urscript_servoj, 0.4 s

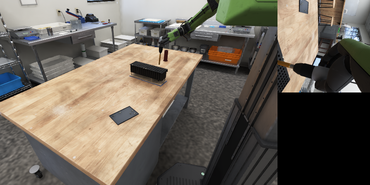R joints -33 68 44 68 -12, 311 -645 299, 82 -27 -51, 33 94 2, 27, tips 16 24 124, 25 67 126, 6 65 126, -10 43 56. Torso joints 917. Base. Camera 273 519 606, 15 -83 -54, -98 -18 0
servoj([-0.5834, 1.1836, 0.7637, 1.1909, -0.2107])
rq_move(184)
set_thumb([0.016, 0.024, 0.124])
set_index([0.025, 0.067, 0.126])
set_middle([0.006, 0.065, 0.126])
set_ring([-0.010, 0.043, 0.056])
set_torso([0.917])
set_base([0.000, 0.000, 0.0000])

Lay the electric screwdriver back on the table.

servoj([-0.5849, 1.1845, 0.7646, 1.1910, -0.2111])
rq_move(223)
set_thumb([0.017, 0.060, 0.110])
set_index([0.021, 0.048, 0.120])
set_middle([0.005, 0.050, 0.119])
set_ring([-0.010, 0.042, 0.056])
set_base([0.000, 0.000, -0.0001])
